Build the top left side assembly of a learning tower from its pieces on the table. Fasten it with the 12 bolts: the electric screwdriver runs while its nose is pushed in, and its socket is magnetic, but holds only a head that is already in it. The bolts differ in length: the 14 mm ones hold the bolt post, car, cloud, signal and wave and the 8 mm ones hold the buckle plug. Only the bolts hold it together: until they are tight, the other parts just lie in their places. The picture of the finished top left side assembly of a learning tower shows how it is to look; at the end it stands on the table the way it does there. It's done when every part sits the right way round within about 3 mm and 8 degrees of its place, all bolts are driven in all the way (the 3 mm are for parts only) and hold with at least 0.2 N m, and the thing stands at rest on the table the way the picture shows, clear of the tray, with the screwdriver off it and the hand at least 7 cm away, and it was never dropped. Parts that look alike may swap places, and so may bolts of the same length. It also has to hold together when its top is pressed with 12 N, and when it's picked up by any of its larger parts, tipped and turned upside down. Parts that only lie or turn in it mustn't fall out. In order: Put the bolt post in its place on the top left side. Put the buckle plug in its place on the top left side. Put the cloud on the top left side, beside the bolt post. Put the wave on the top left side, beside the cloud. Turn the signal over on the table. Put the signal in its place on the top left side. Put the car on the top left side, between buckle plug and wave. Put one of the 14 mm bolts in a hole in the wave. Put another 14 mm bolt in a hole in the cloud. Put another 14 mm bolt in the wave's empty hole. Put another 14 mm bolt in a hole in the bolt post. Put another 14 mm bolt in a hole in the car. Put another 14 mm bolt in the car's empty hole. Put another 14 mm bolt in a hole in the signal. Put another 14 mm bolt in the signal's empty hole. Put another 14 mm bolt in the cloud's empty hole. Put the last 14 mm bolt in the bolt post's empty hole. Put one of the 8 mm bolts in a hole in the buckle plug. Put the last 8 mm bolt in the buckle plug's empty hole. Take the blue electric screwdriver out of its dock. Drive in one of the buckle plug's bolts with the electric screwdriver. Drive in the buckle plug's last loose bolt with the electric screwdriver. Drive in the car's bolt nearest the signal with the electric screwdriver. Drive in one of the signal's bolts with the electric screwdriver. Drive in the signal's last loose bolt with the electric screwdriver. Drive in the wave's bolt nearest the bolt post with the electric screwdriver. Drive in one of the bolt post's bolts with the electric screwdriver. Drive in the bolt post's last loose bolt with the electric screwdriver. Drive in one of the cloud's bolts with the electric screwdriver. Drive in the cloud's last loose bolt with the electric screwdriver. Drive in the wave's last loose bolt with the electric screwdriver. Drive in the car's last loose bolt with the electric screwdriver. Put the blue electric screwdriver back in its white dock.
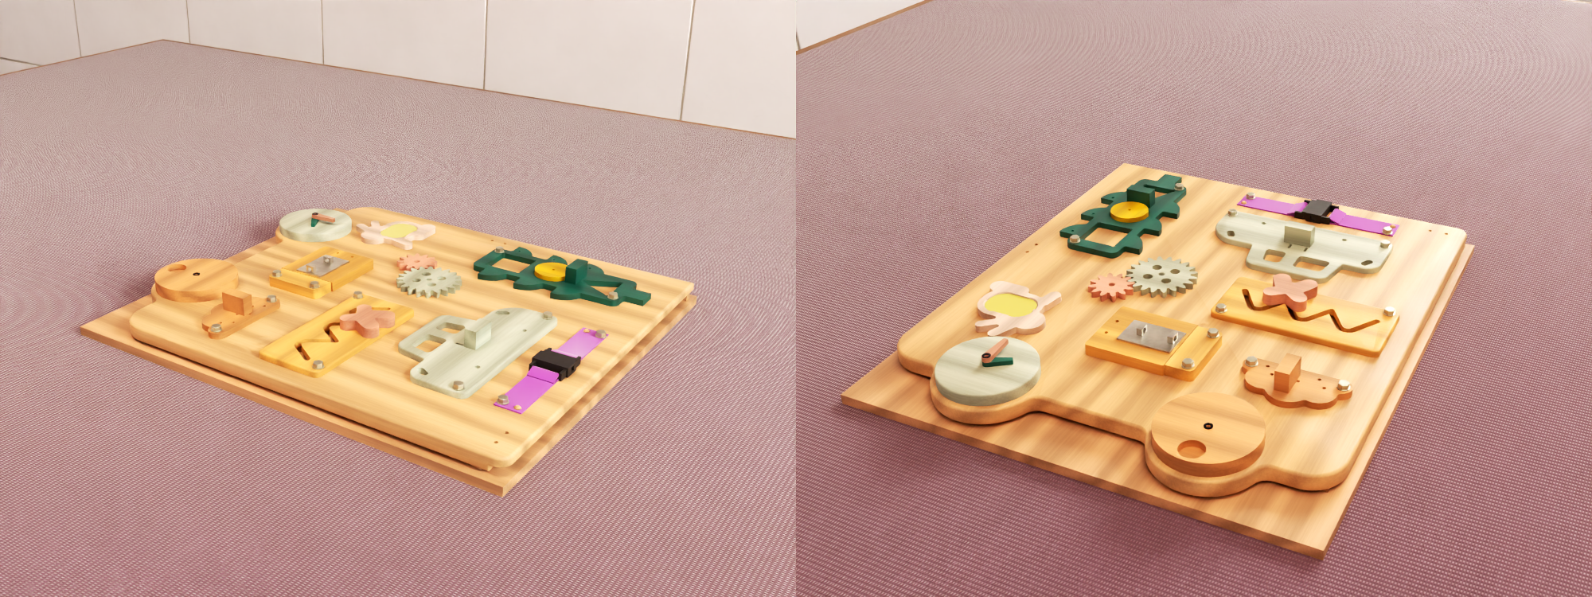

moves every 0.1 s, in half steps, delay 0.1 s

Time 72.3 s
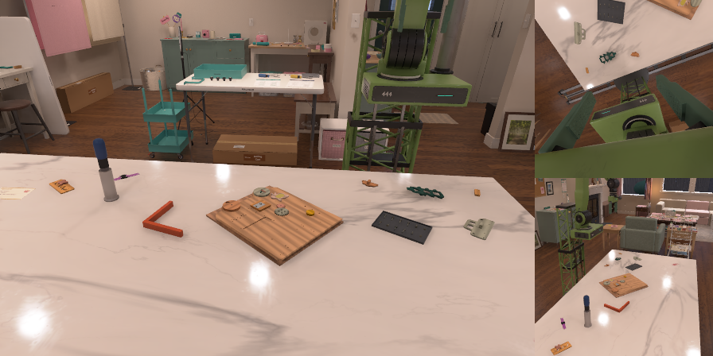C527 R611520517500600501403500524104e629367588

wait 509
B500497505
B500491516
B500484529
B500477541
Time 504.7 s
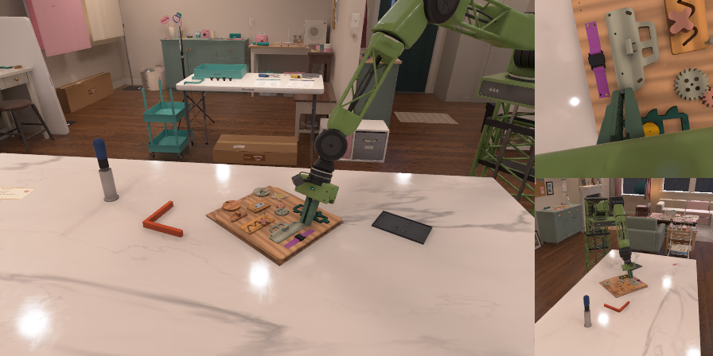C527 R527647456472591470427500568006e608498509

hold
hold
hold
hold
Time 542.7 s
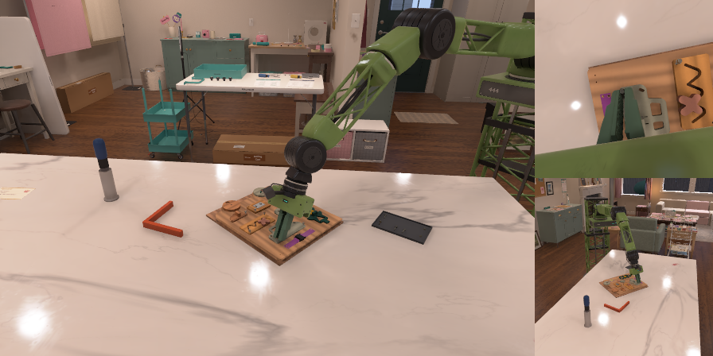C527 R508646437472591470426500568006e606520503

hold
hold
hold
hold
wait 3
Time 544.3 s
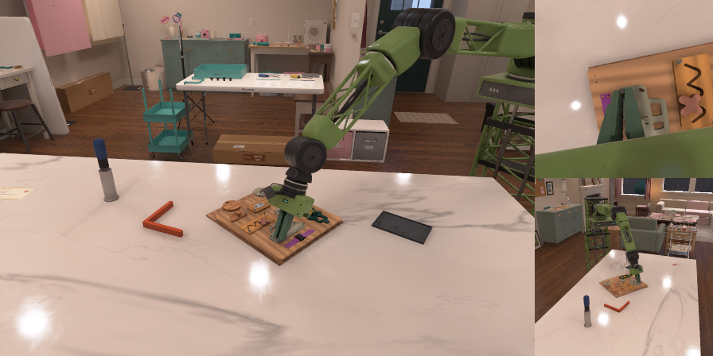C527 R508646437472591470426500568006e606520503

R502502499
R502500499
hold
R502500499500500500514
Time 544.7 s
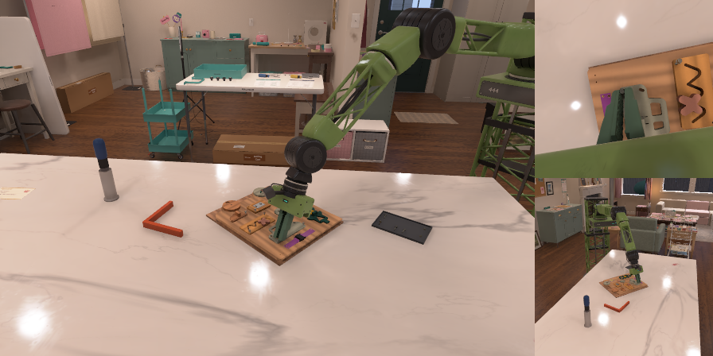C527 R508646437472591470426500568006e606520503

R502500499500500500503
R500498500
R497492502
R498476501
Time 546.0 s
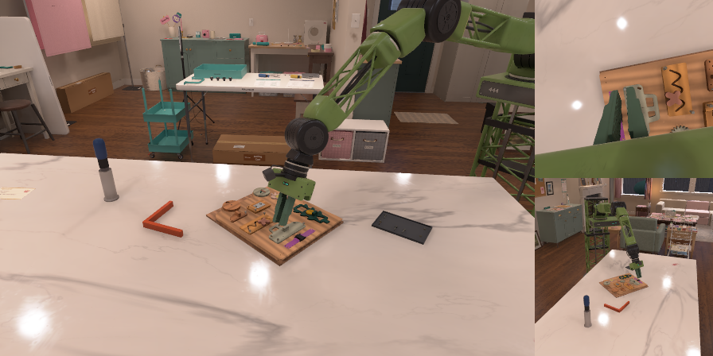C527 R508633437472591470426500568011e608509504

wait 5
B499501499
B493506495
B483514487
B472523479
B463530473
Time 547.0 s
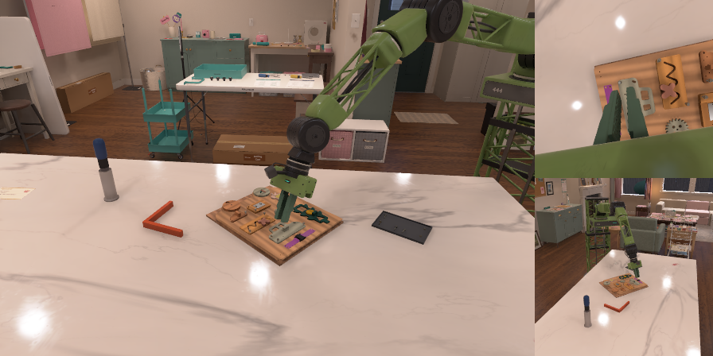C527 R511633446471591471429500570011e613509508

B456535468
B452536465
B450534465
B453531468
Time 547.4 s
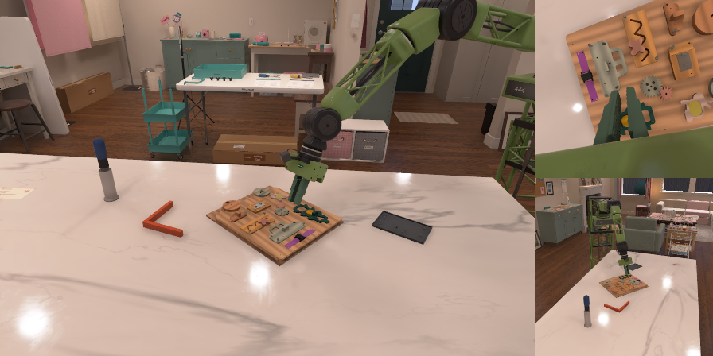C527 R522633471468591474436500577011e630509523

B458526472
B466519477
B477513484
B489507492
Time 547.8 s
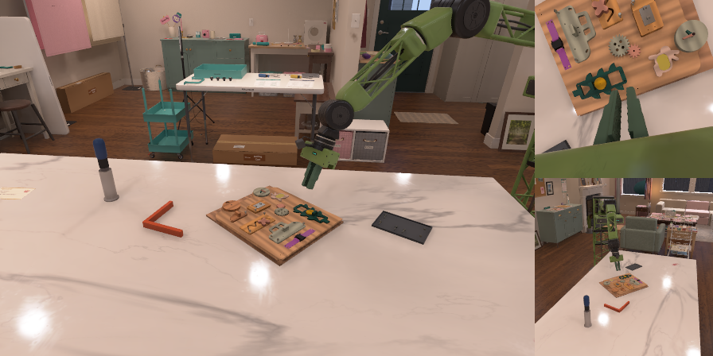C527 R532633489466591476442500582011e644509533

hold
hold
hold
hold
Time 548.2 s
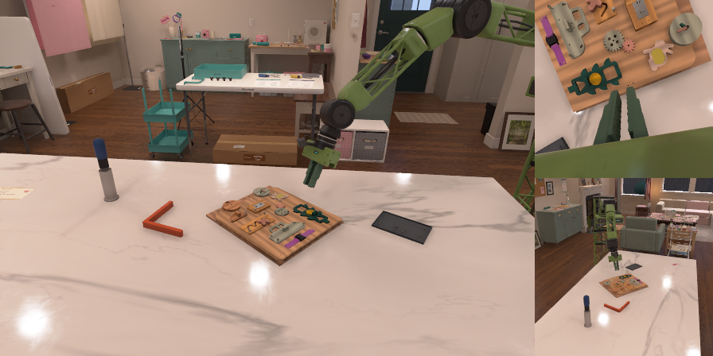C527 R532633489466591476442500582011e644509533

hold
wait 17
R503500498499502498500
R509500496495506496500
R519502492488514489500
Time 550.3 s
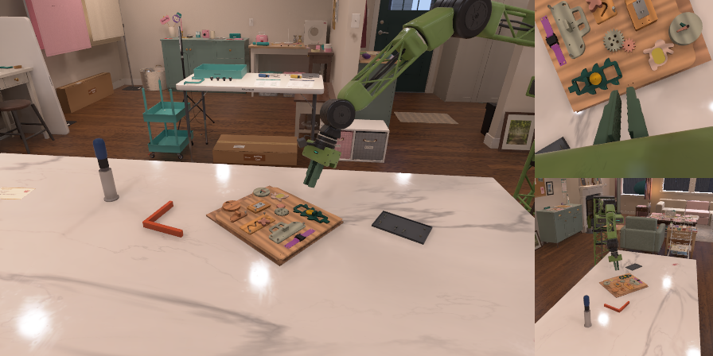C527 R533633489467591476443501582011e644509533

R530502487481524482500
R541504482474532476500
R550502478467540469500
R555504478464544464500
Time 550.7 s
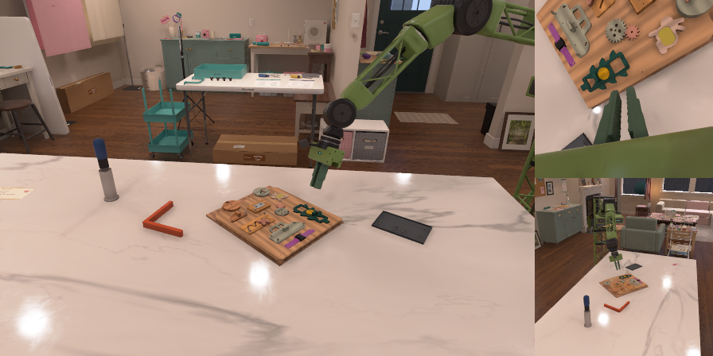C527 R541634486474591467463522590011e644506535

R555504478464546464500
R556504476464546464500
R556500476464546461500
R555500478464546461500
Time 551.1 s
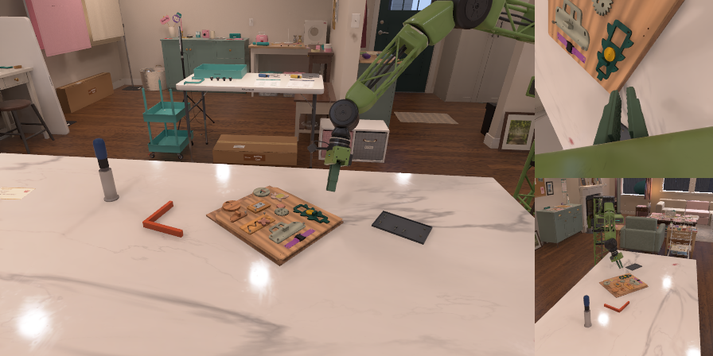C527 R553635481483585450505551586011e645502537

R555502478467546462500
R553502479467546462500
R552502477466546460500
R550500478469546461500
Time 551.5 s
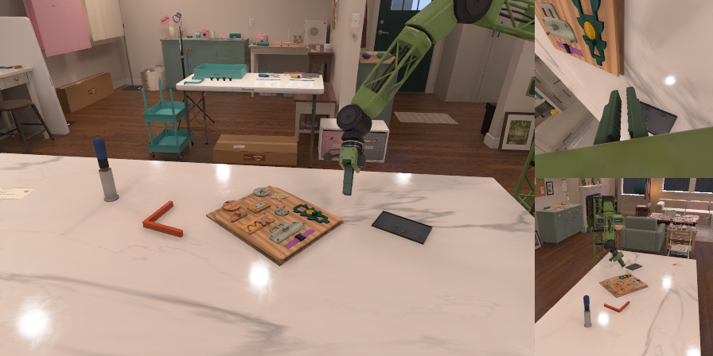C527 R564635476486575435548562561011e645499538

R548498478469546461500
R547498480472548461500
R547502480473548463500
R549500479473548463500
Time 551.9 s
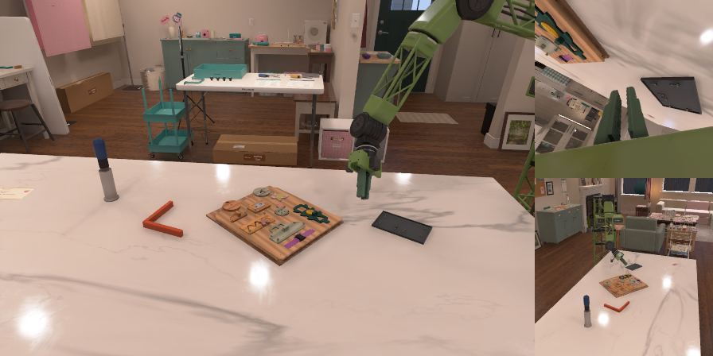C527 R575635471480564426582553524011e646496536

R549502479475548463500
R547502483477548465500
R546504486479548468500
R548506485480548470500
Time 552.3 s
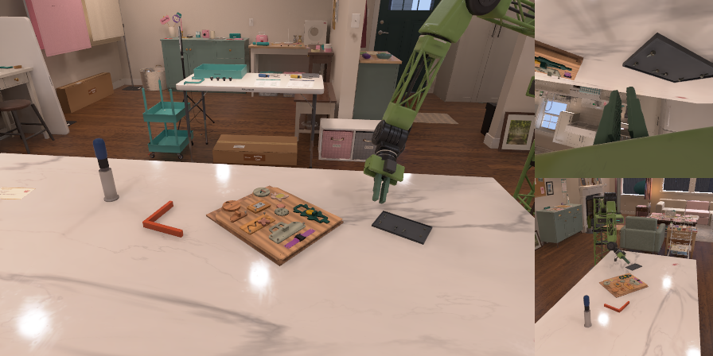C527 R585635467468556424594529482011e649493529

R550506485481548472500
R546512486484544477500
R537520490488536482500
R526526492491528487500
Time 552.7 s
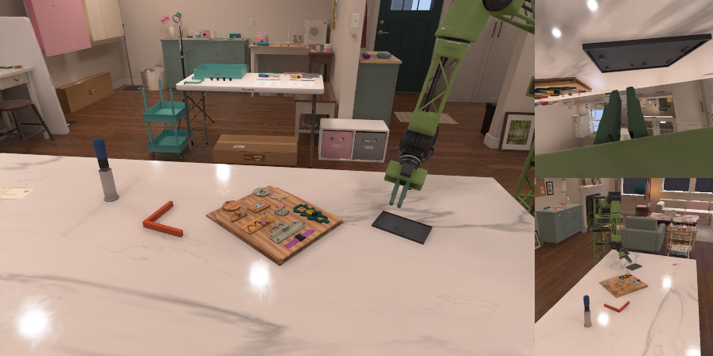C527 R596637464453554430585507448011e654492519

R515522497494518492500
R509512499497510495500
hold
R502502499
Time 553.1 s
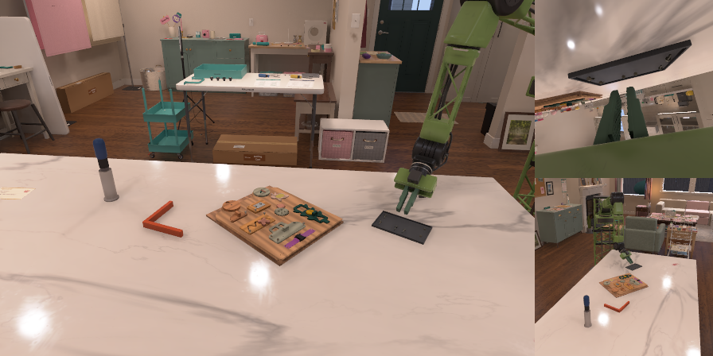C527 R599641464448554434579499438011e655494516

hold
hold
hold
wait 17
R498502497
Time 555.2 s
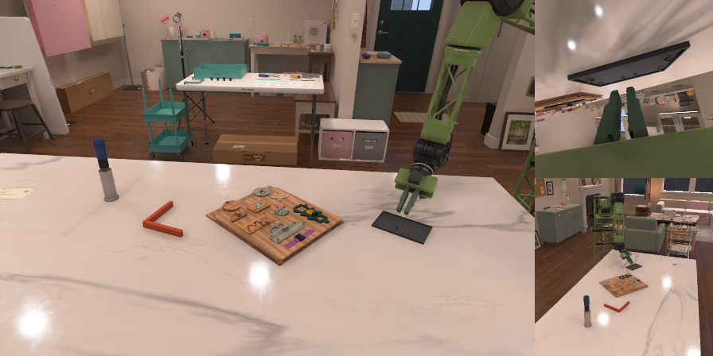C527 R599641464448555434579500438011e655494516

R494504492
R489510483
R480514475500502500500
R478518471
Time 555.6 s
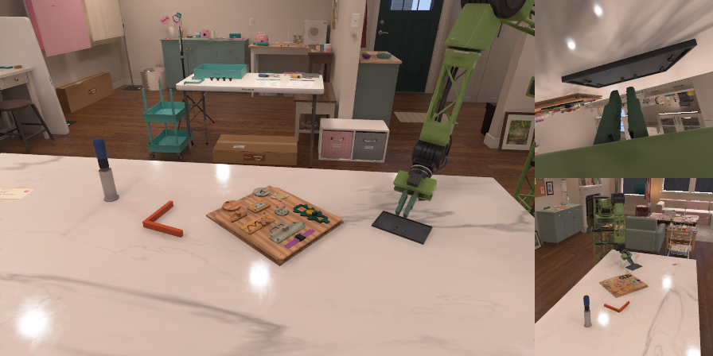C527 R596643460448555434578500438011e655496514

R479516473
R485516481
R489514488
R496512493501502502500
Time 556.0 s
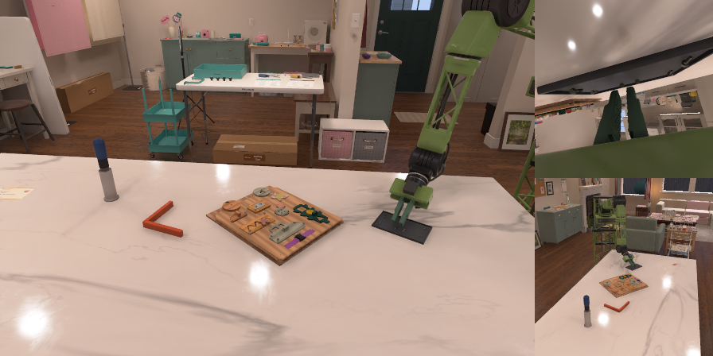C527 R593647456448555434578500438011e655501511

R498508497
R499506498
hold
R500502500
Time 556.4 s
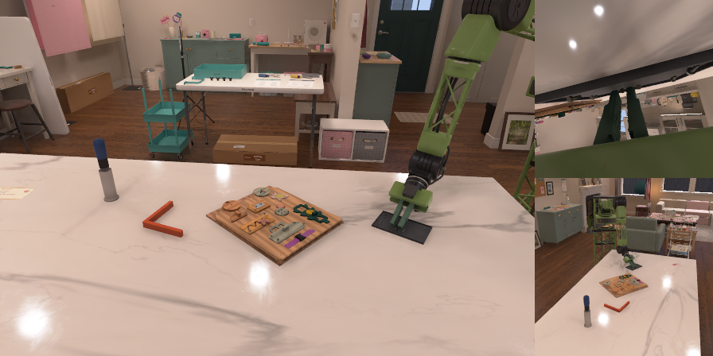C527 R592648455447554435578500437011e655502510

R500502500500500500489
hold
R500500500
hold
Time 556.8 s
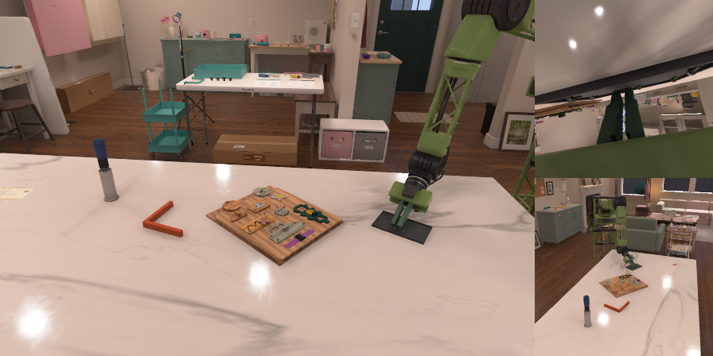C527 R592648455447554435578500437006e655502510

hold
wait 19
R500494500
R499484498
R499470498500498500500
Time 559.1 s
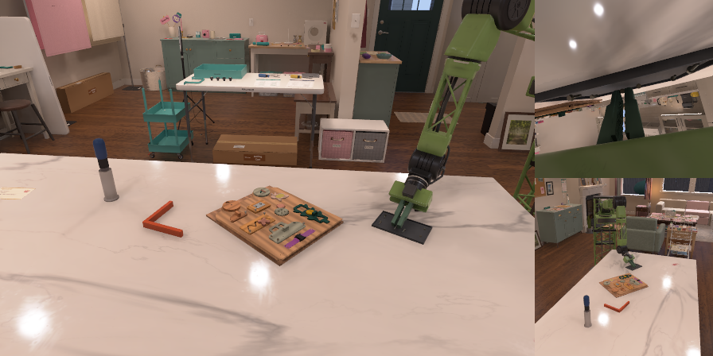C527 R592646455447554435578500437006e655501510

R497460499501496502500
R491462501503490505500
R484470501506480508500
R474482501511470512500
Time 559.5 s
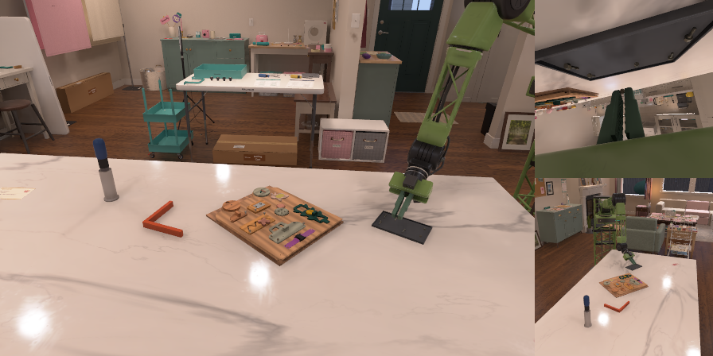C527 R590639455450554432583505444006e655495514

R468492502514462517500
R463498503516454523500
R460500505518452527500
R458500506520452530500
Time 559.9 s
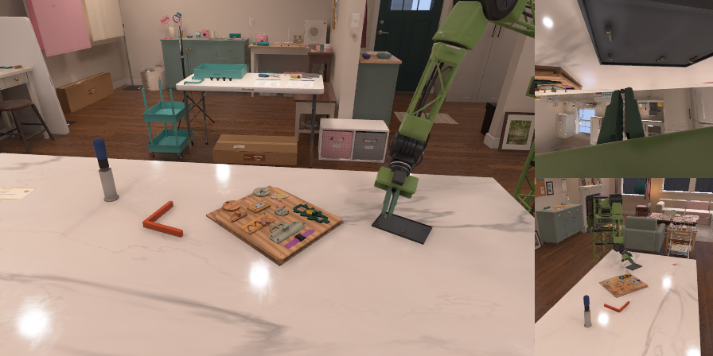C527 R582638456465556425593525475006e651498522

R462498504521450532500
R462500504524450532500
R463500503525452534500
R465500502526452535500
